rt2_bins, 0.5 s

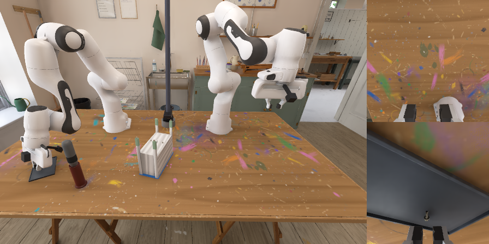R 492 -574 29, 26 -15 -95, 51 86 0, 12. L 430 491 330, 1 0 -100, 0 -100 0, 27. Camera 1107 108 591, -89 0 -45, -1 100 1

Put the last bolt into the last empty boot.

0 128 127 121 128 128 128 218 128 128 128 128 128 128 168
